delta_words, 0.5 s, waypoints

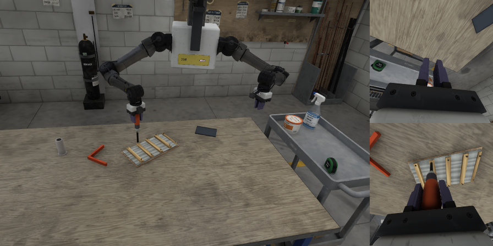R -237 760 1200, 0 100 -1, 73 1 68, 35. L 470 635 1211, 0 100 0, -49 0 87, 14. Base. Camera 969, 4 54 84, 100 -6 0

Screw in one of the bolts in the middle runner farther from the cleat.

R left 1 down 7 close 35 L right 0 B500500500
